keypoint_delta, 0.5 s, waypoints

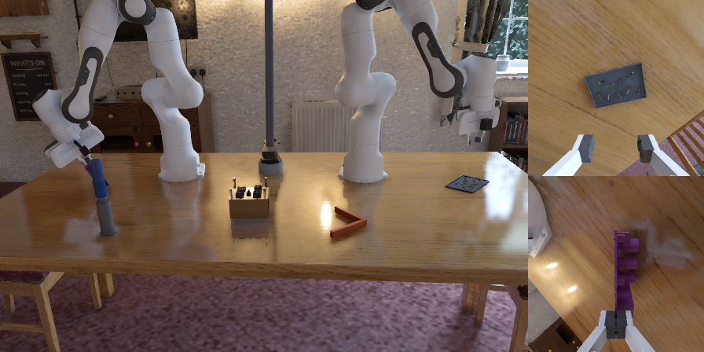R -686 475 1579, 32 91 26, -72 41 -56, 1. L 706 419 1466, 0 100 0, 87 0 50, 46. Camera 585, -1 34 94, 100 4 0

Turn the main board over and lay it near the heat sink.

R524494519473517479478508483 L500500500500500500500500500
